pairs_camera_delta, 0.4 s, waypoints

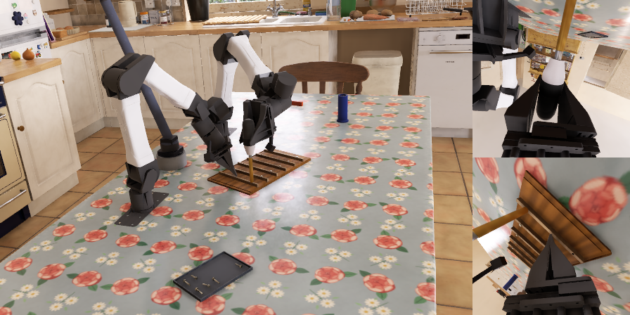R -5 47 1462, 55 76 34, -83 53 15, 0. L 32 -46 1367, -64 48 -60, 75 20 -63, 36. Camera 1389, -7 -92 -38

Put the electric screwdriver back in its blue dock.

R: position x=+0 y=+0 z=+0 rotation rx=-0.3 ry=-0.2 rz=-0.1 | L: position x=-1 y=-3 z=-1 rotation rx=+0.5 ry=-0.2 rz=-0.6 grip=-3
